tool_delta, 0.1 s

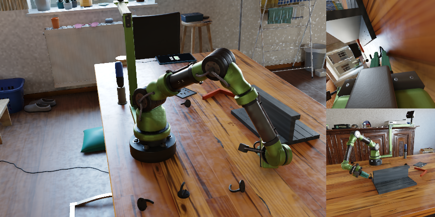R 317 666 1005, 5 50 86, -4 87 -50, 10. Camera 1447, -2 44 90, 100 4 0

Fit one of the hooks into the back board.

R499491493486500502514
